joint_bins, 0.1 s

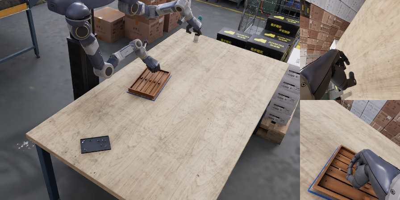R joints -59 26 -29 72 -24 -77 83, 276 259 43, 1 20 -98, 98 17 4, 0, tips 18 40 106, 19 52 108, 7 44 66, -10 42 58, -22 41 53. L joints 84 67 -67 106 40 -94 9, 416 497 278, -19 37 -91, -97 -24 11, 13, tips 18 -27 106, 17 -67 107, 7 -43 74, -10 -40 66, -21 -39 59. Torso joints 609. Base. Camera 1098 -1188 1115, -39 68 -62, 84 54 7

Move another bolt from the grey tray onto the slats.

127 127 128 125 127 131 130 0 128 128 128 128 128 128 128 128 128 128 128 128 128 128 128 128 128 128 128 128 128 128 34 128 128 128 128 128 128 128 128 128 128 128 128 128 128 128 128 128 128 128
